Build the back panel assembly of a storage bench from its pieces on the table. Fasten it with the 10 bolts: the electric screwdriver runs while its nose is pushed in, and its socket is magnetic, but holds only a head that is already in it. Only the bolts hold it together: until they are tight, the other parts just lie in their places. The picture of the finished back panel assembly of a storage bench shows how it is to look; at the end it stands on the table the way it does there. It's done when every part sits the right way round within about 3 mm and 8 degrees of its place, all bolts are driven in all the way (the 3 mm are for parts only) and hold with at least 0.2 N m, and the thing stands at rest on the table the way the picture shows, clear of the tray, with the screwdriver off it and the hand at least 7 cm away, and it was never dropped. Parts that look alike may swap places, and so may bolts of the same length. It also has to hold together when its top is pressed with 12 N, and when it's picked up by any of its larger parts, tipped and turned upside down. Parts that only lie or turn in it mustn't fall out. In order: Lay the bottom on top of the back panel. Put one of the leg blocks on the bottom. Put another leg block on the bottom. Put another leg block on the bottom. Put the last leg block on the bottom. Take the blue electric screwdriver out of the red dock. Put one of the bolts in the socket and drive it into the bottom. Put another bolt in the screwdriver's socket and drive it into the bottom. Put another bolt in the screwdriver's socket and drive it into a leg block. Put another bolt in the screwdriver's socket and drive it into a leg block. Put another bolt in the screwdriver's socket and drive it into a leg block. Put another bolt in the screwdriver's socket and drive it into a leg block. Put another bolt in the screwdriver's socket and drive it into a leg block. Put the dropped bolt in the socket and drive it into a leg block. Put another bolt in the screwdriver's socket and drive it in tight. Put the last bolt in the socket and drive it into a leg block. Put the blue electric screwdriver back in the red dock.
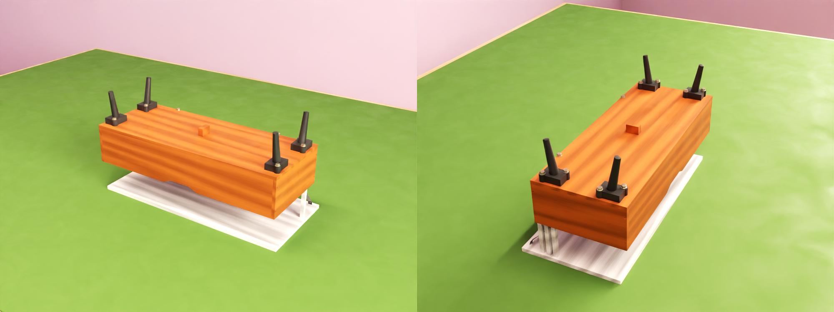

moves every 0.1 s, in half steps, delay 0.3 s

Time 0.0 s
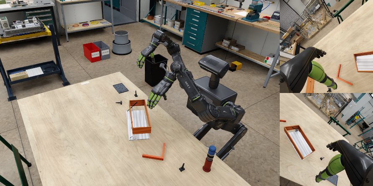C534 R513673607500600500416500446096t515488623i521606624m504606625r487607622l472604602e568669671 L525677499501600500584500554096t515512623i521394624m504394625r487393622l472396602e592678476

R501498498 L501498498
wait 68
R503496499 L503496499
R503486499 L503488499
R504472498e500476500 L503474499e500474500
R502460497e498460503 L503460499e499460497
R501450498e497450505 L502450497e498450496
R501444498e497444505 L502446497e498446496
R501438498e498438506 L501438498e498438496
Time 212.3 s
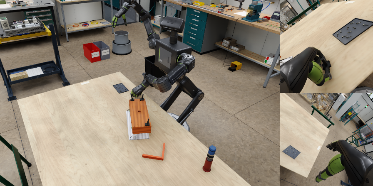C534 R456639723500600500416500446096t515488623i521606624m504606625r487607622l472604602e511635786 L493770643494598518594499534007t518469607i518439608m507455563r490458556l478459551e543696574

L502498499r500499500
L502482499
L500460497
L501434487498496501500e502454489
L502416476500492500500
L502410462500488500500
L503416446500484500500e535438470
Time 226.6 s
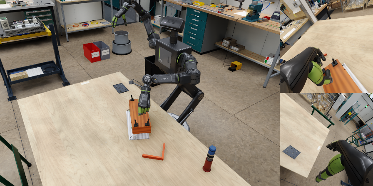C534 R456639723500600500416500446096t515488623i521606624m504606625r487607622l472604602e511635786 L500718525484599500504501600019t517477606i517429608m506456574r490460566l479461559e587667554

L537476567499532491500
L536476570499532491500
L535478568499532491500
L533482562499530491500
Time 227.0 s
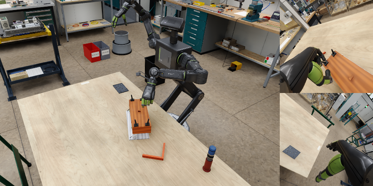C534 R456639723500600500416500446096t515488623i521606624m504606625r487607622l472604602e511635786 L509712539491600502528501596019t517477606i517429608m506456574r490460566l479461559e597666554

L529486553497526492500
L523488542498520494500e518492504
L517492530499514496500
L510496520500508497500
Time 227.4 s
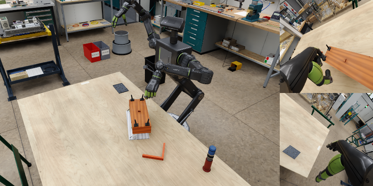C534 R456639723500600500416500446096t515488623i521606624m504606625r487607622l472604602e511635786 L517708554497600501550500586019t517477606i517430608m506456574r490460566l479461559e605666555

L503498508502504499500
L500498500
hold
hold
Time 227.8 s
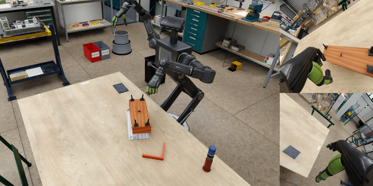C534 R456639723500600500416500446096t515488623i521606624m504606625r487607622l472604602e511635786 L521706562501600500560500580019t517477606i517430608m506456574r490460566l479461559e608666556

hold
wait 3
B500508500
B500522500
B501536500
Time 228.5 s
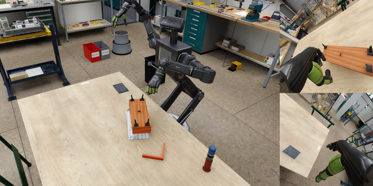C534 R456639723500600500416500446096t515488623i521606624m504606625r487607622l472604602e511635786 L521706562501600500560499580019t517477606i517430608m506456574r490460566l479461559e608666556

B501544500
B501544500
B501536500
B500523500
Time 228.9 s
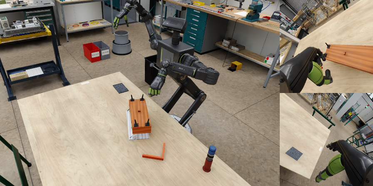C534 R464639711500600500416500446096t515488623i521606624m504606625r487607622l472604602e519634774 L528706550501600500560499580019t517477606i517430608m506456574r490460566l479461559e616666544

hold
hold
hold
hold
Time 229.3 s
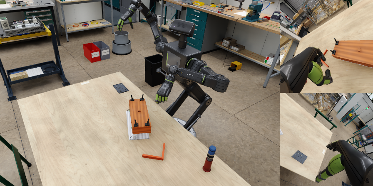C534 R470638700500600500416500446096t515488623i521606624m504606625r487607622l472604602e524636765 L535707540501600501560499580019t517477606i517430608m506456574r490460566l479461559e621665534

hold
hold
hold
hold
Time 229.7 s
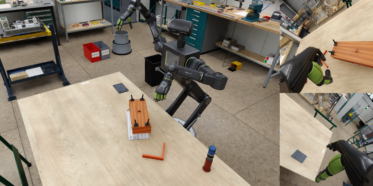C534 R469639703500600500416500446096t515488623i521606624m504606625r487607622l472604602e524635766 L533706542501600500560499580019t517477606i517430608m506456574r490460566l479461559e621666535

hold
hold
hold
hold
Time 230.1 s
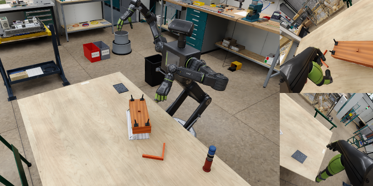C534 R469639702500600500416500446096t515488623i521606624m504606625r487607622l472604602e524635765 L534706541501600500560499580019t517477606i517430608m506456574r490460566l479461559e621666535

hold
hold
E505500
E515500
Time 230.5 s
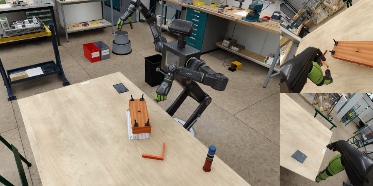C534 R469639702500600500416500446096t515488623i521606624m504606625r487607622l472604602e524635766 L534706541501600500560499580019t517477606i517430608m506456574r490460566l479461559e621666535

E522500
E518500
hold
hold
hold
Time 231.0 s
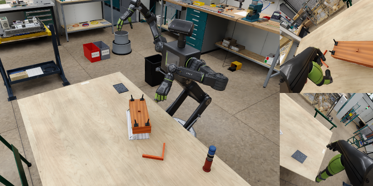C534 R469639702500600500416500446096t515488623i521606624m504606625r487607622l472604602e524635766 L534706541501600500560499580019t517477606i517430608m506456574r490460566l479461559e621666535

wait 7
Lt500501503i499498504m500500502
Lt501508512i499488513m499498517r500501509l500501503
Lt501521518i501475517m498479540r499493535l501503519
Lt501530514i502473512m498456547r496461553l497484543
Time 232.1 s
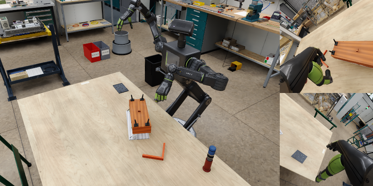C534 R469639702500600500416500446096t515488623i521606624m504606625r487607622l472604602e524635766 L534706541501600500560499580019t517477607i517429609m506456575r490460566l479461559e621666535

Lt500527505i505479503m499446533r498437544l492450544
Lt498515499m500456511r499448522l490437524
Lt497506498i503495499m500476500r500467502l495451501
Lr500486498l501480494
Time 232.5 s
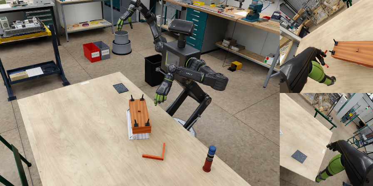C534 R469639702500600500416500446096t515488623i521606624m504606625r487607622l472604602e524635766 L534706541501600500560499580072t518502625i518401625m504428621r488442613l479457593e621666535

Lr500492498l501492496
hold
hold
Ll500498499
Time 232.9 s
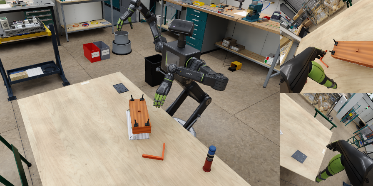C534 R469639702500600500416500446096t515488623i521606624m504606625r487607622l472604602e524635766 L534706541501600500560499580096t515512623i521394624m504394625r487394622l473400605e621666535

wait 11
L505502492498500497500
L512510481494502490500
L521516469490506483500
L531520458487506475500
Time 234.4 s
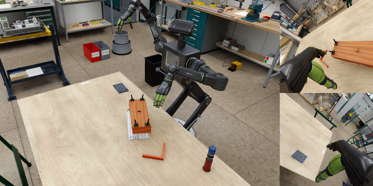C534 R469639702500600500416500446096t515488623i521606624m504606625r487607622l472604602e524635766 L534706541501600500560499580096t515512623i521394624m504394625r488393622l472396602e621666535

L537524449484506470500
L539528446481508469500
L539530446480510470500
L541532445479508469500
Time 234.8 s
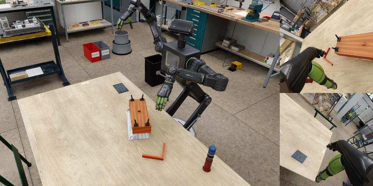C534 R469639702500600500416500446096t515488623i521606624m504606625r487607622l472604602e524635766 L539709534513599493563497578096t515512623i521394624m504394625r488393622l472396602e622667535

L541532445479508469500e507506500
L541530445478508471500
L541528445478508471500
L542530446478508471500
